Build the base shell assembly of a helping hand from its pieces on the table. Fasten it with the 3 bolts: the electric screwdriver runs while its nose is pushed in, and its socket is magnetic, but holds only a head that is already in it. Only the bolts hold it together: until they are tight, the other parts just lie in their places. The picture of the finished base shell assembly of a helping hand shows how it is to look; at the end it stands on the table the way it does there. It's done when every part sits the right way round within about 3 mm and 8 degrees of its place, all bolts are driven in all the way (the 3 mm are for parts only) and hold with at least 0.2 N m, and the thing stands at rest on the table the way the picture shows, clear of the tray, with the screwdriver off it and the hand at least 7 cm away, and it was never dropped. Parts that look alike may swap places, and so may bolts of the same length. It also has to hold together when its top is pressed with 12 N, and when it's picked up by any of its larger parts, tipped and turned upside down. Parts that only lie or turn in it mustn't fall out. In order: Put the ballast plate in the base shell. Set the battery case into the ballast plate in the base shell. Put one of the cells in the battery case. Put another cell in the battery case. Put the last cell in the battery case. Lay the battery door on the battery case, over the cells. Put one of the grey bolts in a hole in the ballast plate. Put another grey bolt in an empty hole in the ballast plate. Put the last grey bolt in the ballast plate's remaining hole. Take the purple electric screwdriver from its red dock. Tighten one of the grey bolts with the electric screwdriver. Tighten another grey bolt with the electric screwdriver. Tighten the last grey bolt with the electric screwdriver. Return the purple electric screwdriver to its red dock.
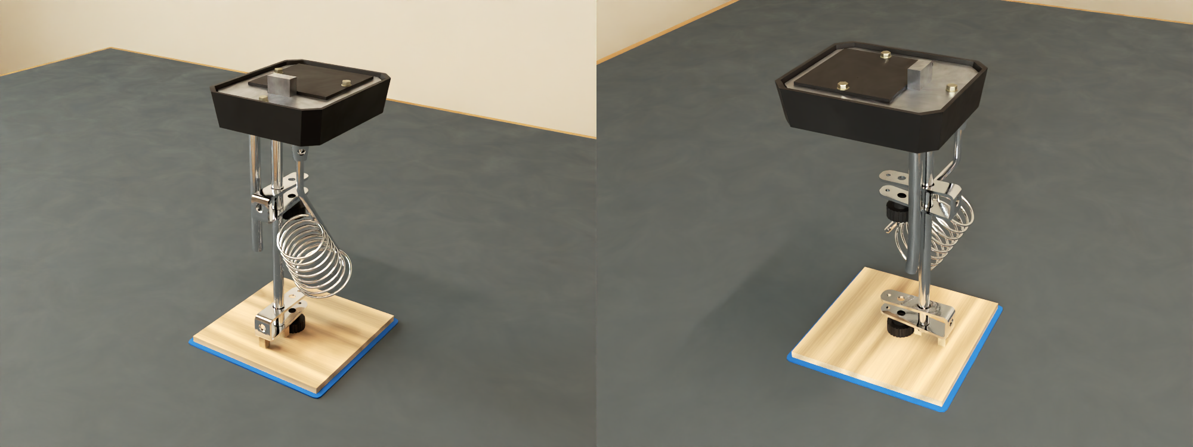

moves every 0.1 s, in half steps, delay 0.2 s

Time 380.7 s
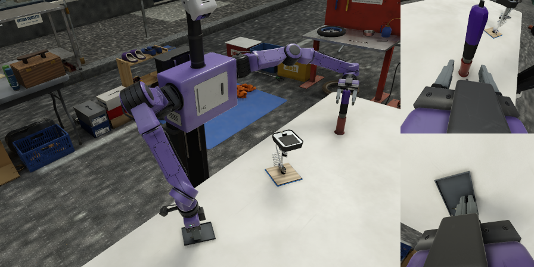C533 R477731438510599500513499401006e440610479 L663699599461540417409499542060e605650647

R597422571519486476500
R605424576521484473500
R613428579524484468500
R615430583526482465500
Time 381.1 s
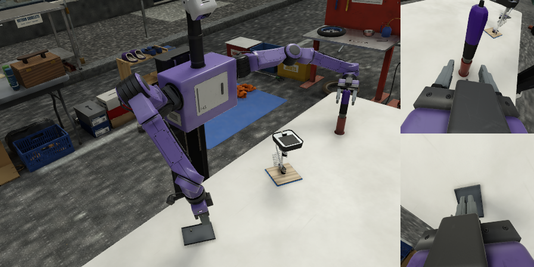C533 R488720445518598506518503402006e437605482 L663699599461540417409499542060e605650647

R617428587526480462500
R616424589525480459500
R617422592528480456500
R619422591527480453500
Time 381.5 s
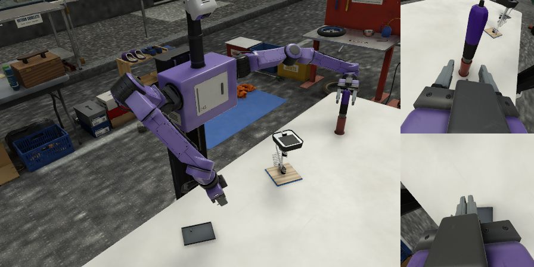C533 R505709458532592520528511405006e433606483 L663699599461540417409499542060e605650647

R620424587528480451500
R619424581527480450500
R617424577525482449500
R612424577525484449500
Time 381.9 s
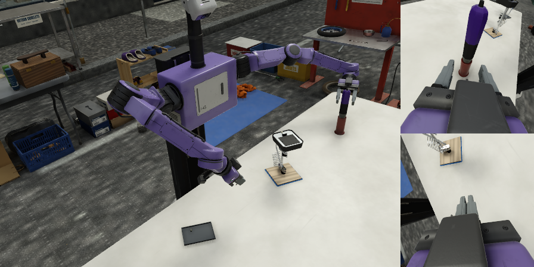C533 R523697472549579536541516410006e430611480 L663699599461540417409499542060e605650647

R611422578523486448500
R610420580523488448500
R613418579522488450500
R614418578521490451500
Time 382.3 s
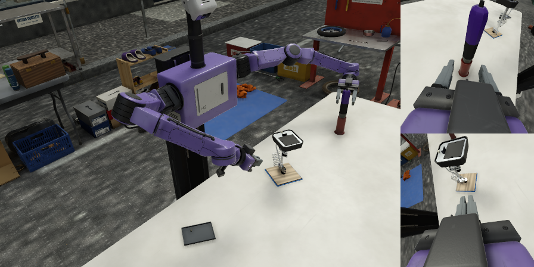C533 R540686484562560551553515417006e433619475 L663699599461540417409499542060e605650647

R614420575520492453500
R611424575519494455500
R607430573517496458500
R606442572516496462500
